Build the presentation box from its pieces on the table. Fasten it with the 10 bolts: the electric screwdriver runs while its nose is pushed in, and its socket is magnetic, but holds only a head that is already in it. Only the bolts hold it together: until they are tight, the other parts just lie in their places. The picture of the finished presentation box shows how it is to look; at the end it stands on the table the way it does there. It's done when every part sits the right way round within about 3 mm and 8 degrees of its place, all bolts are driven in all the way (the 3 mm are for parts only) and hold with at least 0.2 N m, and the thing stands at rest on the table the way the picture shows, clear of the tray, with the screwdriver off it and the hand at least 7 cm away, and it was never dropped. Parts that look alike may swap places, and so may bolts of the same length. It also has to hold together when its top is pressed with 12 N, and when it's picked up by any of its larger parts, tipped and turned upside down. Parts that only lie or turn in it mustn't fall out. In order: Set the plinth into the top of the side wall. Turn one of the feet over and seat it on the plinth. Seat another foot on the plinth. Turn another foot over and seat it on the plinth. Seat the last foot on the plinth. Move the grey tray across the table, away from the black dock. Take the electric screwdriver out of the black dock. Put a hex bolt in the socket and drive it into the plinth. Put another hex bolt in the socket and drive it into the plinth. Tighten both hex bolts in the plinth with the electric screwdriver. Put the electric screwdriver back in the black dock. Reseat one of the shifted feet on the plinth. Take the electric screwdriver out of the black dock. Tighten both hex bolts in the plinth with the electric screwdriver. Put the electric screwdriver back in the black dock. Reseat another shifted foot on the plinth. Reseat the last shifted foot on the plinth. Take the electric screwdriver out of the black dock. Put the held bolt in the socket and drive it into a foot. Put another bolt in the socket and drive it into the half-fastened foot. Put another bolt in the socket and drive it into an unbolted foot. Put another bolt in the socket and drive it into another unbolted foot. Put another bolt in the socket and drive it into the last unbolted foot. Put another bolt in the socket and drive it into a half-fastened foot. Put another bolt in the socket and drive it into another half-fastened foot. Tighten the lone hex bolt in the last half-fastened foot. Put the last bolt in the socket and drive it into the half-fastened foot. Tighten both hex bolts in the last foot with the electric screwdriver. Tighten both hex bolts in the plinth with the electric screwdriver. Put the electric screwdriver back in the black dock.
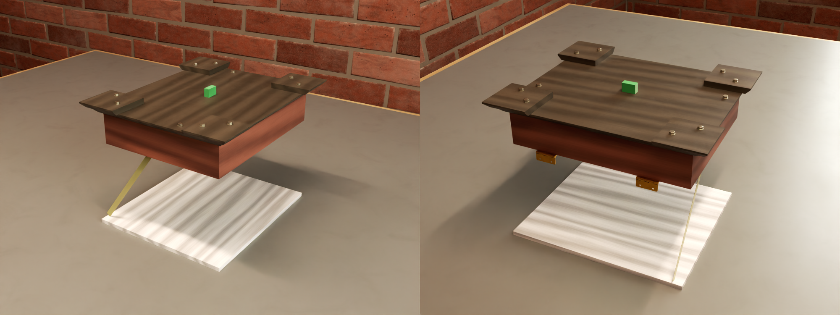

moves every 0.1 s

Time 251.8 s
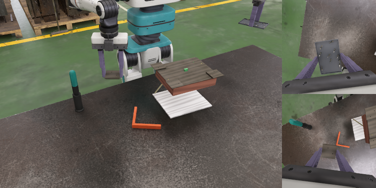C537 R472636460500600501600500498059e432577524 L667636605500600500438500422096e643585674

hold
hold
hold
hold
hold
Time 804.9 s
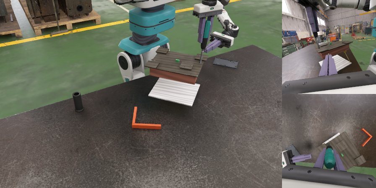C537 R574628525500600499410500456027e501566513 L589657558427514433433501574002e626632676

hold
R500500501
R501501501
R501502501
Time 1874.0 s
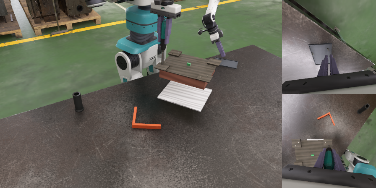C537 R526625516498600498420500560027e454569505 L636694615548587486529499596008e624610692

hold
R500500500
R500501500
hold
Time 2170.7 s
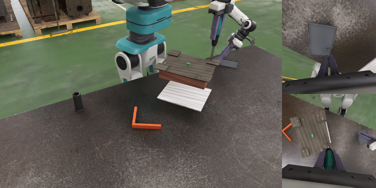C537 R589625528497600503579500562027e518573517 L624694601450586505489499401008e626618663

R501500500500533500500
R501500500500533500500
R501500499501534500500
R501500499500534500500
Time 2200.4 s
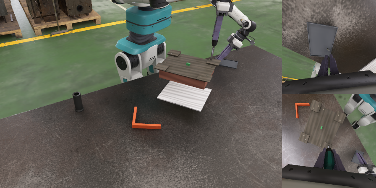C537 R589625528495600500522501598027e519574518 L624695601450586505489499401008e626618663

hold
hold
hold
hold
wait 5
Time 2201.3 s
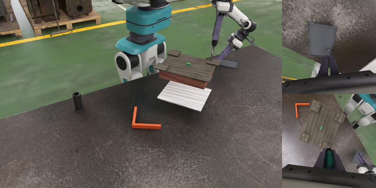C537 R589625528495600500522501598027e519574518 L624695601450586505489499401008e626618663

hold
hold
hold
hold
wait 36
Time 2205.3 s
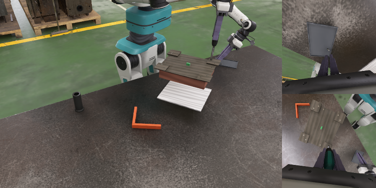C537 R589625528495600500522501598027e519574518 L624695601450586505489499401008e626618663

hold
hold
hold
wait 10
L501501499500500498500
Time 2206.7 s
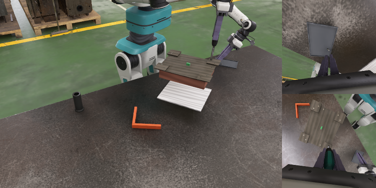C537 R589625528495600500522501598027e519574518 L624695601450586505489499401008e626618663

L502501498499501495500
L504502496497504489492
L507504494496506481500
L509506493495508476500
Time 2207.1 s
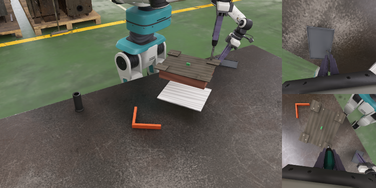C537 R589625528495600500522501598027e519574518 L626696599466594504483498401002e627617666

L509505492495508475500
L507505492496507478500
L505507494498505486500
L503508496499503493500
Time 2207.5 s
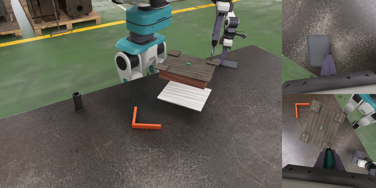C537 R589625528495600500521501598027e519574518 L629699596497600500473500404000e627616669

L501507499
L500505501
hold
L500501502
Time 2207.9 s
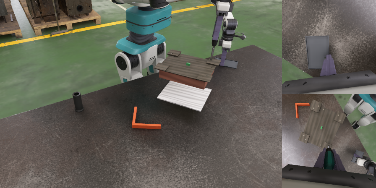C537 R589625528495600500522501598027e519574518 L629701596500600500472500404000e627617669

L500501504
L501501505
L501501506
L501501506
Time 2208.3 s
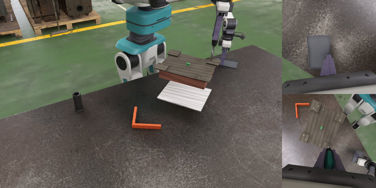C537 R589625528496600500522501598027e519574518 L629701597500600500472500404000e627616671

L501500506
L502500506
L502500504
L501497502
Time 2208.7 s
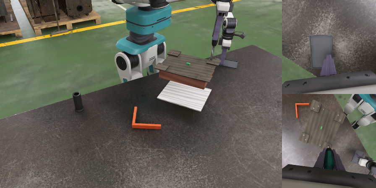C537 R589625528495600500522501598027e519574518 L630701600500600500472500404000e627616673

L500493501500499500500
L499490500500496501514
L498490499499490502509
L497492499498484504500
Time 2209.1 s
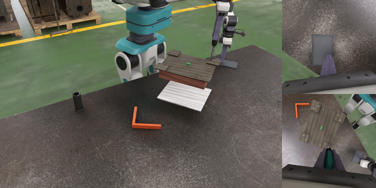C537 R589625528495600500522501598027e519574518 L629697600498600499479499402000e627615674

L495496499497477506500
L495499498497472508500
L494500499498471509500
L494499500499472509500
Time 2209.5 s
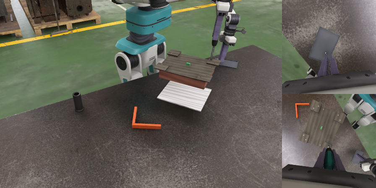C537 R589625528495600500522501598027e519574518 L627696599489599493519495402008e626616678

L495499500500473509500
L496499499500477508500
L497499499500484506500
L499499500500491504500
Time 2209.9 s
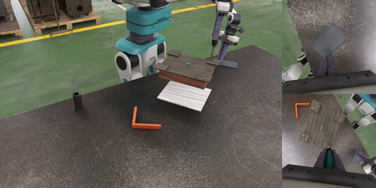C537 R589625528495600500522501598027e519574518 L625695599481597487551499414008e625616680

L500500500
hold
L499500500500500500500
hold
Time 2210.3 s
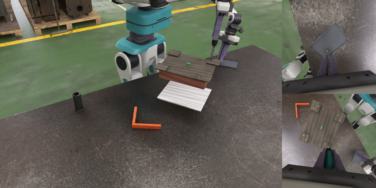C537 R589625528495600500522501598027e519574518 L625695599479597487554500416008e625617681

L500500500
hold
hold
hold
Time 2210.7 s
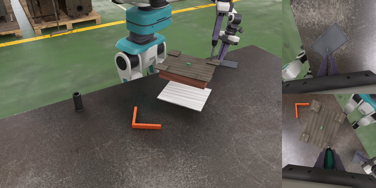C537 R589625528495600500522501598027e519574518 L625695599480597487554500416008e625617681

hold
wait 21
L501503501500501500500
L502505503500503500500
L504508504500504500500
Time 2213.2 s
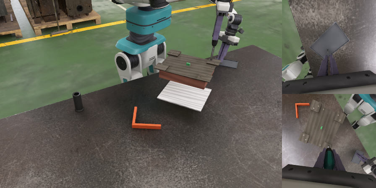C537 R589625528495600500522501598027e519574518 L626696600479597487552500415008e625617681

L506509505500505500500
L504510504
L502509502500502500500
L500507500
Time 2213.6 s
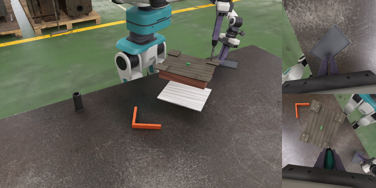C537 R589625528495600500522501598027e519574518 L627700601478597488548500412008e625618680

L500504500
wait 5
L501502500500500500503
L501502500500500500503
L501502500501500500503
L501502500500499500503
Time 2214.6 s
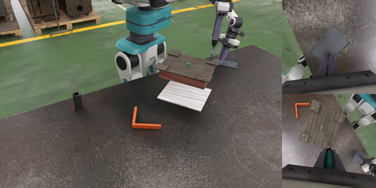C537 R589625528496600500522501598027e519574518 L627701601478597489547501412011e625618680

L501502499500499499496
L500502500
hold
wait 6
L500501501
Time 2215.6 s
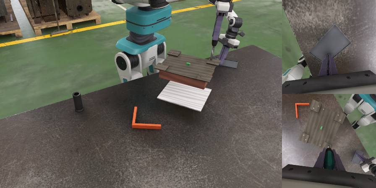C537 R589625528496600500522501598027e519574518 L627701601479597489548500412003e625618680

L501501502501500499500
L501501504502500496500
L502501505504500493500
L502502503506500490500
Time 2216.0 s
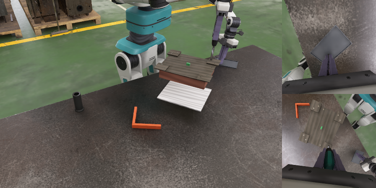C537 R589625528496600500522501598027e519574518 L628701602487599493548500412003e625618680

L502502501507500488495
L501502501505500490500
L501502501503500494500
hold
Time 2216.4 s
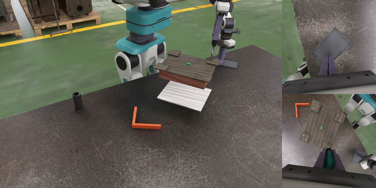C537 R589625528496600500521501598027e519574518 L628702603500600500548500412002e625618676

hold
L500501500500500500500
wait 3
L500499501
L500497501
L500491500
